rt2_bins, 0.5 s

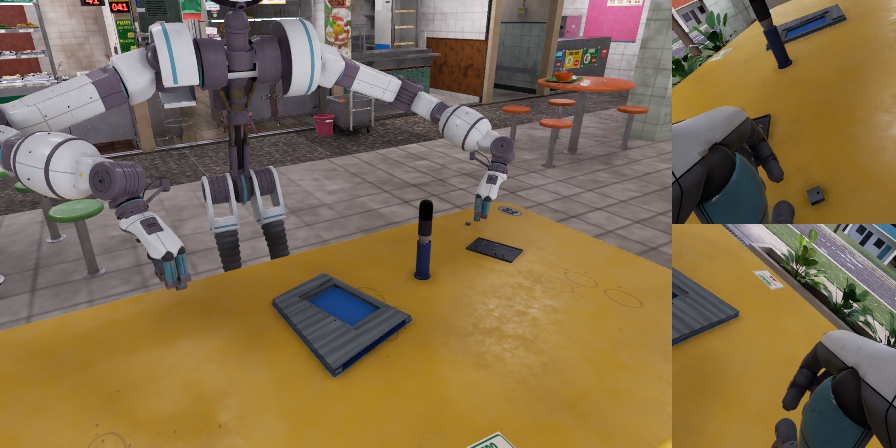R 602 -333 930, 0 0 -100, 94 34 0, 2, tips 25 42 133, 27 75 135, 9 54 93. L 402 703 790, -8 -10 -99, -67 74 -2, 12, tips 24 -36 133, 26 -81 135, 8 -54 93. Base. Camera 1529 -368 1458, -83 38 -42, 43 90 -3

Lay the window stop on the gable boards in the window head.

0 128 128 128 128 128 128 251 128 128 128 128 128 128 128 128 128 115 116 115 117 119 128 229 128 128 128 128 128 128 128 128 128 128 128 128
